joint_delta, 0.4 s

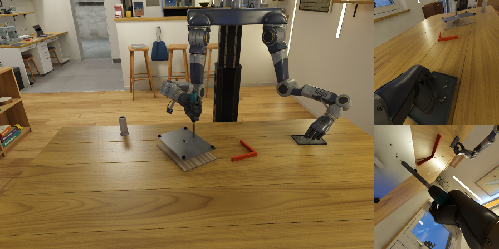R joints 24 15 8 91 -110 79 13, 568 -264 221, 99 7 -12, -10 97 -24, 0, tips 35 63 103, 20 37 69, 5 36 69, -9 31 66, -21 29 64. L joints 36 30 4 55 38 -103 -76, 427 326 19, -29 -27 -92, -67 74 -1, 2, tips 17 -34 107, 18 -60 108, 6 -43 74, -10 -40 66, -21 -39 60. Torso joints 619. Base. Camera 1568 -333 677, -90 3 -44, 4 100 -2

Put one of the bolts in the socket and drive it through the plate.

R499492499489502494485500t499502499i501508490m500507487r498511482l498511482 L500500500500500500500499t500500500i499500500m500500500r500500500l500500500 B500500500
